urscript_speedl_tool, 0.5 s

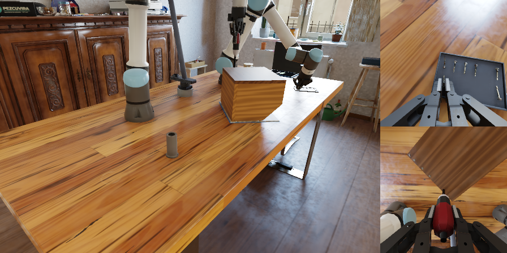R 246 131 1359, 0 100 0, -62 0 -79, 31. L 740 459 1605, 4 84 55, 100 0 -6, 6. Camera 489, 0 43 90, 100 -1 0

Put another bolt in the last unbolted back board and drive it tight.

speedl(in_tool([0.000, 0.000, -0.010, 0.00, 0.00, 0.00]), a=5) # right
rq_move(195) # right
speedl(in_tool([0.000, 0.000, 0.000, 0.00, 0.00, 0.00]), a=5) # left
rq_move(254) # left
